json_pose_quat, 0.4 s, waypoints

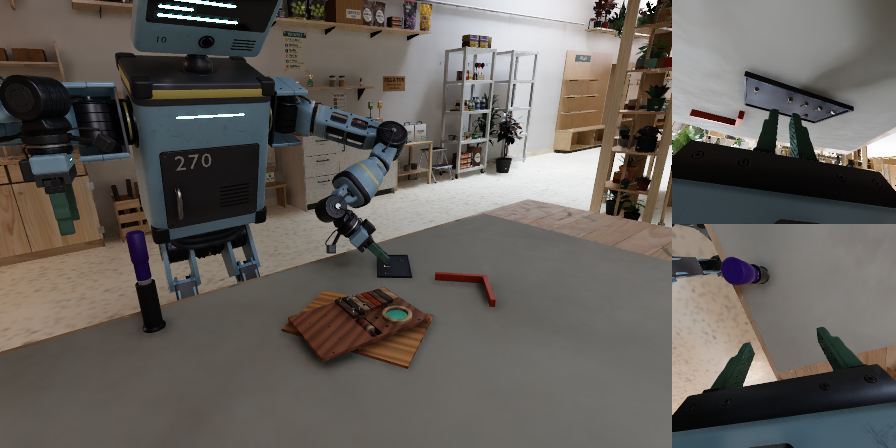R 338 -331 282, 0 0 -100, 100 -7 0, 85. L 375 372 41, 35 61 -71, -87 50 0, 16. Base. Camera 1142 -281 472, -80 51 -31, 55 83 -3
{"right": {"position": [0.338, -0.331, 0.282], "rotation": [0.001, -0.732, -0.681, 0.001], "gripper": 0.085}, "left": {"position": [0.375, 0.372, 0.041], "rotation": [0.328, -0.465, 0.800, 0.190], "gripper": 0.016}, "base": [0.000, 0.000, 0.000]}

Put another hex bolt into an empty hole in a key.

{"left": {"position": [0.373, 0.376, 0.030], "rotation": [0.344, -0.445, 0.804, 0.192]}}
